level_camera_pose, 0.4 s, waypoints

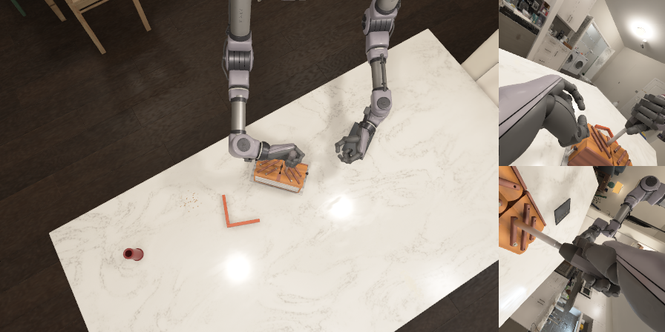R 170 1106 315, 65 26 -71, 72 8 69, 0, tips 64 97 78, 20 32 76, 5 29 63, -10 28 59, -27 40 71. L 311 1159 391, -92 26 -28, -28 6 96, 1, tips 15 -35 108, 22 -58 110, 5 -44 74, -11 -40 66, -27 -38 59. Base. Camera 1358, 0 96 29, 100 0 0
R542777329565526429572508569000t500500500i500500500m500500500r500500500l500500500 L578790348408526472472506596001t500500500i500500500m500500500r500500500l500500500 B500500500

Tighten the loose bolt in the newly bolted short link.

R542777329566526429572508569000t501498502i500501496m500502496r500501496l500501499 Li500501500m500501500r500501499
